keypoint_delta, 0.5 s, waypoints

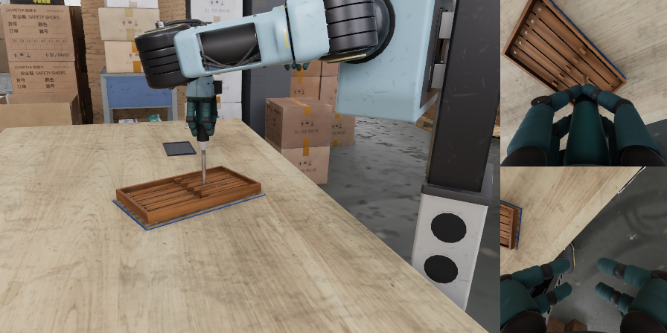R 143 133 1295, 0 100 0, 50 0 87, 30, tips 19 -23 109, 19 23 109, -19 23 109, -19 -23 109. L -113 247 997, 1 100 -1, 17 1 99, 0, tips 21 5 129, 19 -8 130, -19 -3 128, -19 8 131. Base. Camera 411, 1 32 95, 100 -2 0

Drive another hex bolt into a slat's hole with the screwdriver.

R500500500498500496502500504t500500500i500500500m500500500r500500500 L502500500485500498516500506t498494497i500516492m500510495r500484492 B500500500
